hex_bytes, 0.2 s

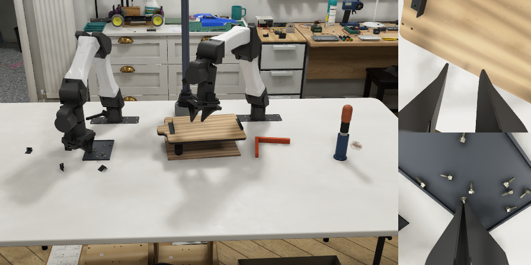R -391 820 1511, 2 100 4, 87 0 -50, 2. L -4 690 1506, -10 98 -16, 91 16 38, 37. Camera 835, 0 44 90, 100 0 0

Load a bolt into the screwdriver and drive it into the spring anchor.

800800800800800800FFF6118EF7438BE8605D374B
